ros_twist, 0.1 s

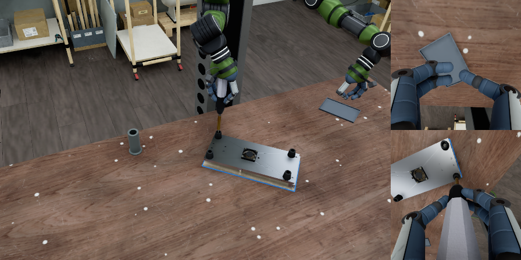R 382 -424 979, 0 0 -100, -94 -34 -1, 19, tips 0 -17 145, 12 17 145, -12 19 145. L 546 97 854, 0 0 -100, -25 -97 0, 9, tips 0 14 130, 12 -12 131, -12 -12 131. Base. Camera 1071 -1044 1683, -59 44 -68, 59 81 2

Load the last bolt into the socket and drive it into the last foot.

right_twist: {linear: {x: 0.005, y: -0.005, z: -0.008}, angular: {x: 0.00, y: 0.00, z: 0.00}}
right_gripper: {position: 0.004}
right_thumb: {thumb_x: 0.000, thumb_y: 0.000, thumb_z: 0.000}
right_index: {index_x: 0.000, index_y: 0.000, index_z: 0.000}
right_middle: {middle_x: 0.000, middle_y: 0.000, middle_z: 0.000}
left_twist: {linear: {x: 0.000, y: 0.000, z: 0.000}, angular: {x: 0.00, y: 0.00, z: 0.00}}
left_gripper: {position: 0.009}
left_thumb: {thumb_x: 0.000, thumb_y: 0.000, thumb_z: 0.000}
left_index: {index_x: 0.000, index_y: 0.000, index_z: 0.000}
left_middle: {middle_x: 0.000, middle_y: 0.000, middle_z: 0.000}
cmd_vel: {linear: {x: 0.000, y: 0.000}, angular: {z: 0.00}}
